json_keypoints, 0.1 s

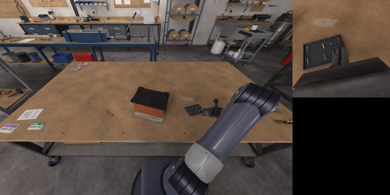R 540 -340 24, 72 7 -69, 23 -96 14, 6. Base. Head 0 45. Camera 22 152 698, 70 0 -71, 0 -100 0
{"arm": {"points": [454.2, -348.6, 106.8, 537.2, -327.8, 21.7, 543.2, -352.7, 25.4]}, "base": [0.0, 0.0, 0.000], "head": [-0.001, 0.792]}

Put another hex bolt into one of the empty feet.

{"arm": {"points": [457.6, -346.1, 122.3, 541.7, -326.6, 38.3, 547.0, -345.6, 41.6]}}
